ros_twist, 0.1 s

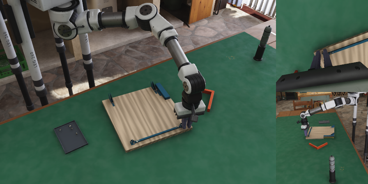R 856 93 40, 0 0 -100, -54 -84 0, 11. Base. Camera 1219 -586 896, -51 54 -67, 73 69 0

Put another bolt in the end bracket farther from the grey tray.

twist: {linear: {x: 0.001, y: -0.001, z: -0.026}, angular: {x: 0.00, y: 0.00, z: 0.00}}
gripper: {position: 0.011}
cmd_vel: {linear: {x: 0.000, y: 0.000}, angular: {z: 0.00}}
